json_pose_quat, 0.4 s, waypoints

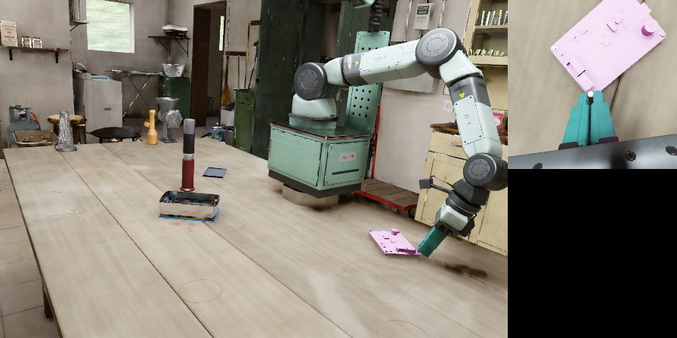R 51 442 29, 17 -34 -92, -90 -45 0, 6. Camera 884 850 420, -58 -77 -27, -81 58 8
{"arm": {"position": [0.051, 0.442, 0.029], "rotation": [0.102, 0.834, -0.516, 0.167], "gripper": 0.006}}

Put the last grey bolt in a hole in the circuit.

{"arm": {"position": [0.051, 0.442, 0.024], "rotation": [0.098, 0.833, -0.517, 0.170], "gripper": 0.003}}
